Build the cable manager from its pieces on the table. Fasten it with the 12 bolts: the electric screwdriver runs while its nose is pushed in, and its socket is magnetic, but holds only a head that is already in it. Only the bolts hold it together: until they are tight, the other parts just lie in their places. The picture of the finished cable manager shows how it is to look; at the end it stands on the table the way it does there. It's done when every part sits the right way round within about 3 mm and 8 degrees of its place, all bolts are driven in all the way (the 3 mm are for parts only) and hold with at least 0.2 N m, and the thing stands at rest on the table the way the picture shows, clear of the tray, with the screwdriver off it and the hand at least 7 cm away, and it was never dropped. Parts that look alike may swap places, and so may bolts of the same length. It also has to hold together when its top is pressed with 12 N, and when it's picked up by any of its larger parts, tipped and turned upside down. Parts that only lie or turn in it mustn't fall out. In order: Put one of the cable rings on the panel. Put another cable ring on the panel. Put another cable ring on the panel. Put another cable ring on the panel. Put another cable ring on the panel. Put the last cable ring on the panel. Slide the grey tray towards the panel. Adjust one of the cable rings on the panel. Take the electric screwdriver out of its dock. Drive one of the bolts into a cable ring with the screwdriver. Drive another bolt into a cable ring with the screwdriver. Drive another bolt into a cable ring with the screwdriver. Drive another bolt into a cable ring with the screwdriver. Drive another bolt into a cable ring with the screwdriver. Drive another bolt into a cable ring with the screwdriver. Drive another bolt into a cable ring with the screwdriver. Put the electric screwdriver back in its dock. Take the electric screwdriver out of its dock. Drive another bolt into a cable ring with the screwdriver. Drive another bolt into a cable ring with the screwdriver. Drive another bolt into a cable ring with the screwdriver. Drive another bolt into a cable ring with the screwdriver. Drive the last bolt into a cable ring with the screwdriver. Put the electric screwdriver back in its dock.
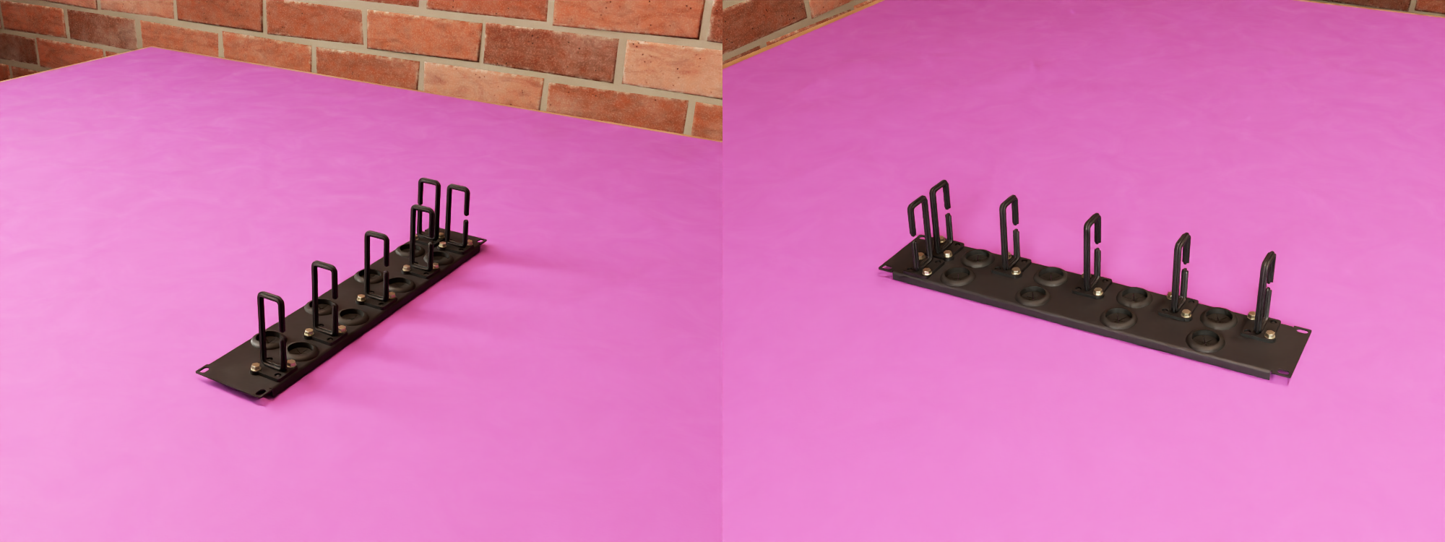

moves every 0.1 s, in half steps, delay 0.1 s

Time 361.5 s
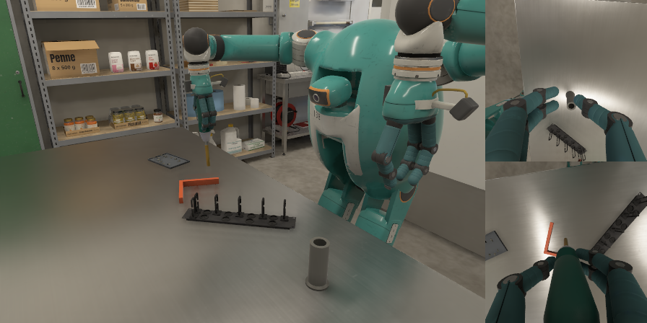C521 R469569506504600502549500413026t500478644i512521646m488522646e474519576 L559556372500600500415500448022t500520645i512481647m488482646e632507386

R447516577498460501500
R446516576498462501500e518492563
R445514574497462500500
R443512575499460498500
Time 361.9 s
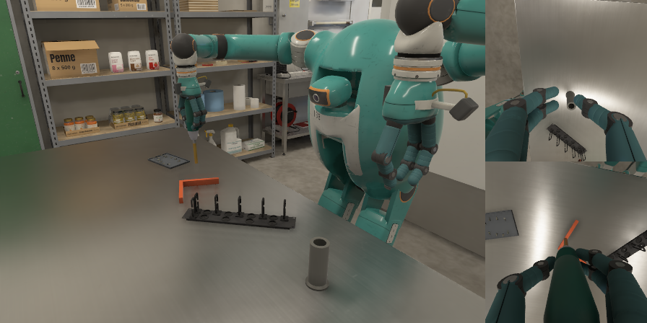C521 R456573524504600501574498433026t500478644i512521646m488522646e479518594 L559556372500600500415500448022t500520645i512481647m488482646e632507386

R445512574500460500500
R445512574498460501500
R444512577498460501500
R444512577498460501500
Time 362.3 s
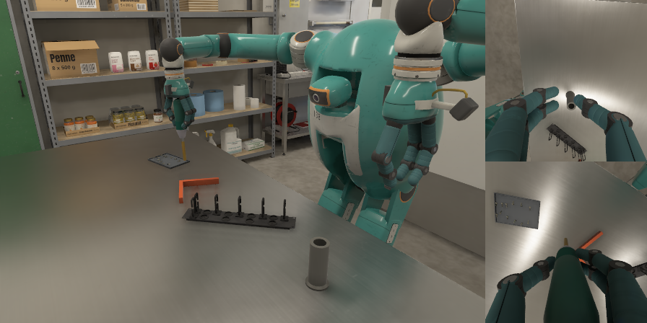C521 R443576540504600501590497458026t500478644i512521646m488522646e482518603 L559556372500600500415500448022t500520645i512481647m488482646e632507386

R443512575498460501500
R443514573498460501500
R445518569498462501500
R453522557500466500500
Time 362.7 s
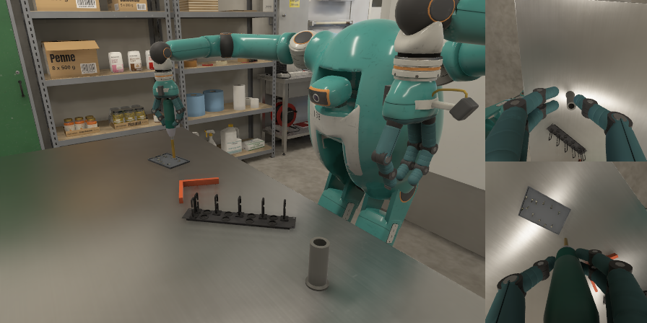C521 R433580554503600500598497482026t500478644i512521646m488522646e484518606 L559556372500600500415500448022t500520645i512481647m488482646e632507386

R463522541500472500500
R478522518498482501500
R488520502500492503500i500479491
R496516493501496502500
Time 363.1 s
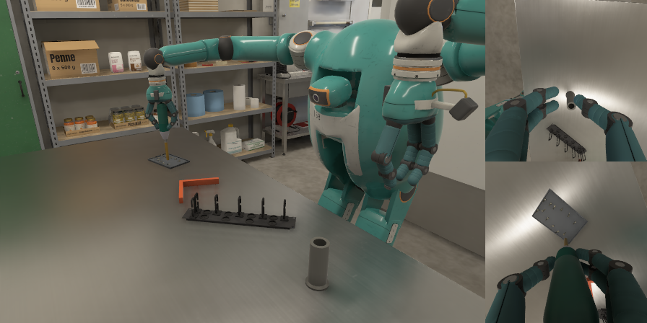C521 R426585561503600500600497499026t500478644i512521646m488522646e484521606 L559556372500600500415500448022t500520645i512481647m488482646e632507386

R499510493
R499504496
Ri500480492
hold
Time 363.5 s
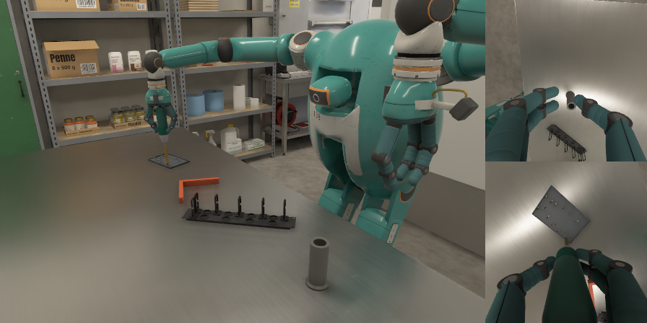C521 R425587560503600500600497500026t500478645i512521645m488521646e484522605 L559556372500600500415500448022t500520645i512481647m488482646e632507386

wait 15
R500498500
R500500503
R499502508498500501500
R500502516
R501504520498500501500
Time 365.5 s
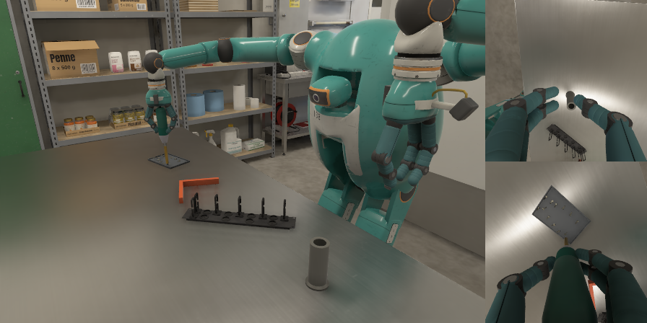C521 R425588561503600500600497500026t500478645i512521645m488521646e484523605 L559556372500600500415500448022t500520645i512481647m488482646e632507386

R500504516
R499506508498500501500
R500504503
R500502500
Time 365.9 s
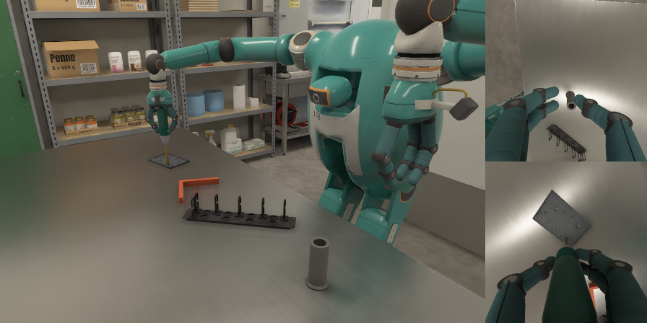C521 R425589564502600499600498500026t500478645i512521645m488521646e485522608 L559556372500600500415500448022t500520645i512481647m488482646e632507386

R500502500
hold
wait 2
R500500500500508500500
R500500500500518500500
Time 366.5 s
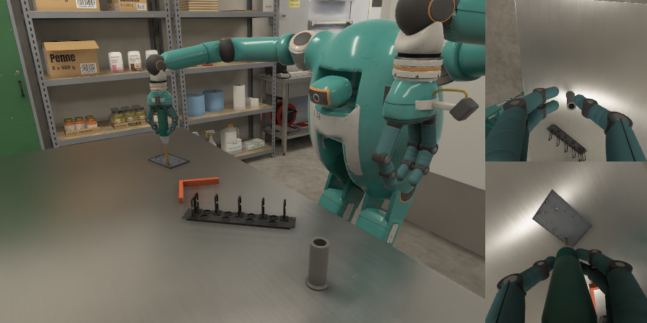C521 R425590564502600499600498500026t500478645i512521645m488521646e485523608 L559556372500600500415500448022t500520645i512481647m488482646e632507386

R500500500500540500500
R501500502500560500500
R501500502500574500500
R500500503500582500500
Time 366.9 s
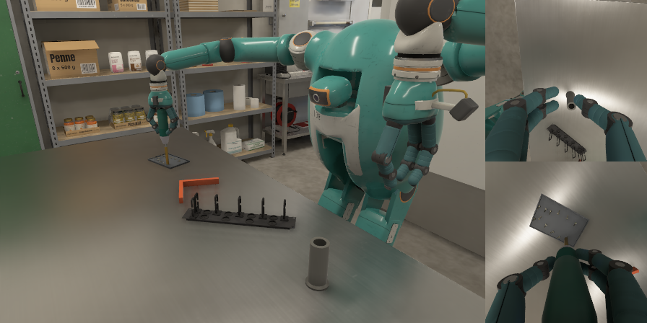C521 R425590564501600499596498473026t500478645i512521645m488521646e485523608 L559556372500600500415500448022t500520645i512481647m488482646e632507386

R500498503500586500500
R501498502500586500500
R502500499500584500500
R502500499500584500500
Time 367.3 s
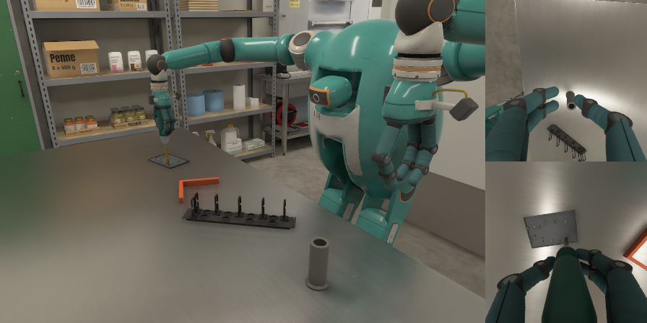C521 R425590565500600498562499422026t500478645i512521645m488521646e486523609 L559556372500600500415500448022t500520645i512481647m488482646e632507386

R502498499500586500500
R501498502500584500500
R501498502500586500500
R501498502500586500500
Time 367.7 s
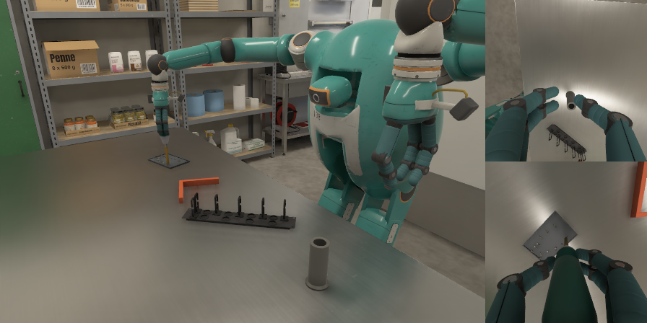C521 R426590565499600499505499400026t500478645i512521645m488521646e486523609 L559556372500600500415500448022t500520645i512481647m488482646e632507386

R502498499498586501500
R502498499498584501500
R502500499500586500500
R502498499500582500500
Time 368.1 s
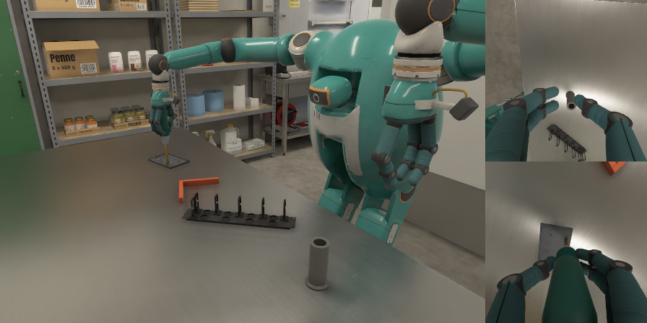C521 R426590565498600500438499422026t500478645i512521645m488521646e486523610 L559556372500600500415500448022t500520645i512481647m488482646e632507386

R502498499500568500500
R502498499500550500500
R503498497500538500500
R504498499500534500500
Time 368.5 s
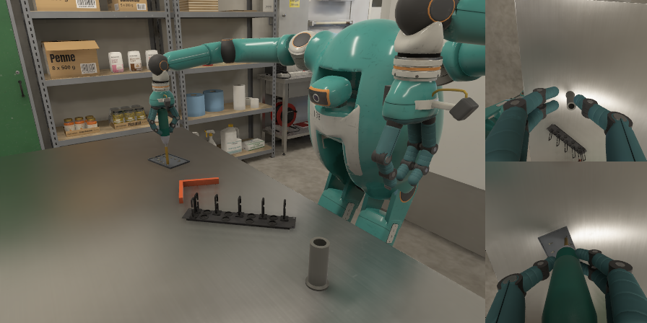C521 R426590565499600501411499454026t500478645i512521645m488521646e486524609 L559556372500600500415500448022t500520645i512481647m488482646e632507386

R512498495500530500500
R519498492500524500500
R519498492500514500500
R516498494
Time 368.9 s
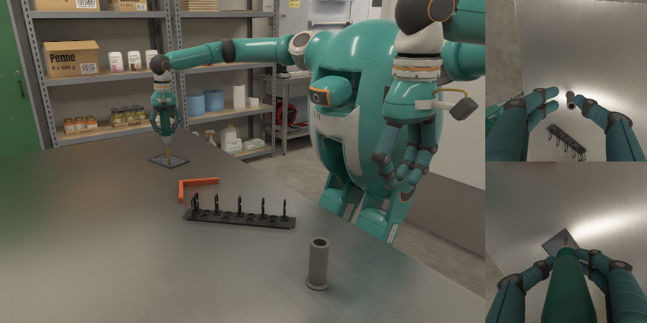C521 R429590564499600501403499475026t500478645i512521645m488521646e487523610 L559556372500600500415500448022t500520645i512481647m488482646e632507386

hold
R504498499
hold
R500498500
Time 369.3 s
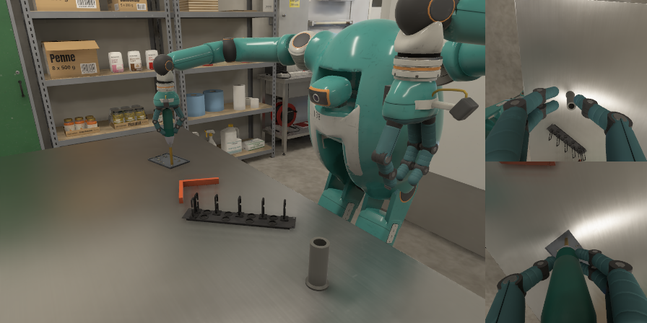C521 R431590563499600501403499477026t500478645i512521645m488521646e487523611 L559556372500600500415500448022t500520645i512481647m488482646e632507386

Re508600494
hold
hold
hold
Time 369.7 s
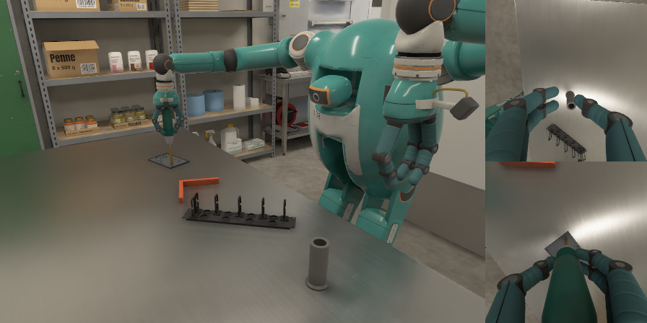C521 R431590563499600501403499477026t500478645i512521645m488521646e488533610 L559556372500600500415500448022t500520645i512481647m488482646e632507386

hold
hold
hold
hold
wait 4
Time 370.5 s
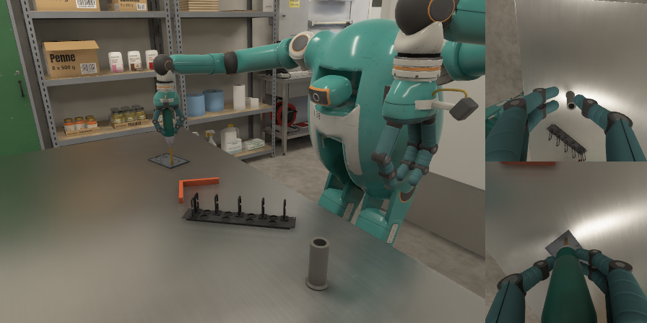C521 R431590563499600501403499477026t500478645i512521645m488521646e488535610 L559556372500600500415500448022t500520645i512481647m488482646e632507386

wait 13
R502498499
R503500497
R506500495
R508500491m500479492
R510500490
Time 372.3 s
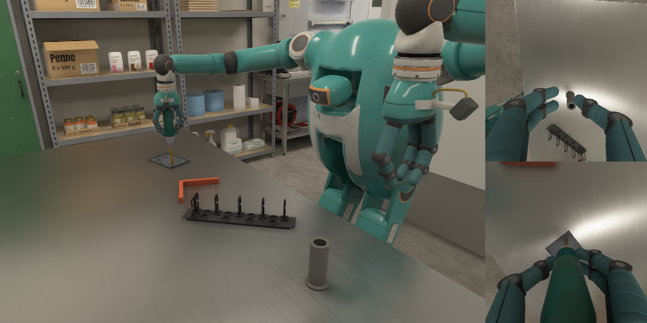C521 R431590562499600501403499477026t500478645i512521645m488521646e489535611 L559556372500600500415500448022t500520645i512481647m488482646e632507386

R510498490
R506498492500496500500
R505498496500490500500i500481493
R503498500499482498500t500525489
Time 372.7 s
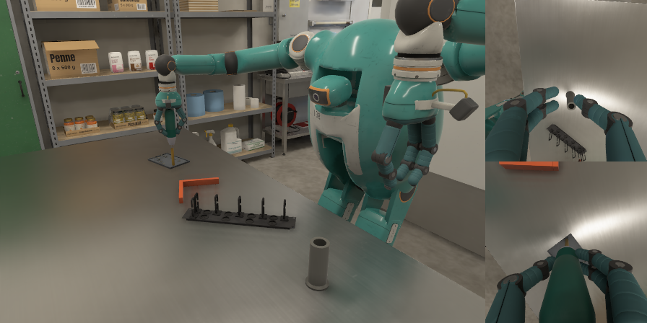C521 R433590560499600501403499476026t500478645i512521645m488521646e489536610 L559556372500600500415500448022t500520645i512481647m488482646e632507386

R501496504499478498500
R499492506500478500500
R499484506500482500500
R497476505500490503500
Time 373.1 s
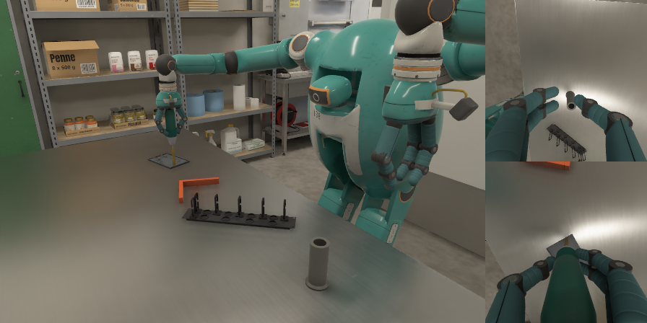C521 R433589561499600501408499461026t500478645i512521645m488521646e489535611 L559556372500600500415500448022t500520645i512481647m488482646e632507386

R491468505498498507500
R477464501494504515500
R459464495490508526500
R439466488486510537500
